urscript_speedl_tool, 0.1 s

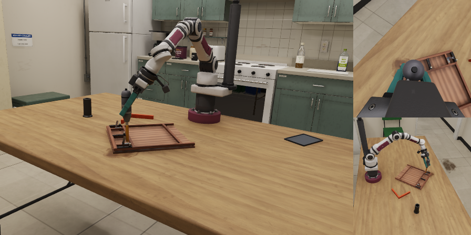R -176 262 1018, -52 86 2, 4 0 100, 35. Camera 406, 1 26 96, 100 -5 0

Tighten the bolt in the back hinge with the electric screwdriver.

speedl(in_tool([-0.001, 0.005, 0.003, 0.00, 0.00, 0.00]), a=5)
rq_move(174)
